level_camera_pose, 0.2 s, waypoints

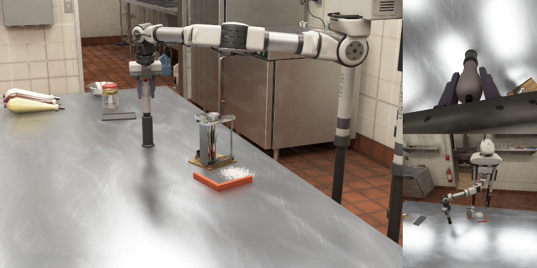R -201 455 1917, -2 100 10, 98 0 19, 35. Base. Camera 648, 0 30 95, 100 1 0
R450614729498600510598500519035 B500500500

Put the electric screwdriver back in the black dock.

R450615729498600510598500519025
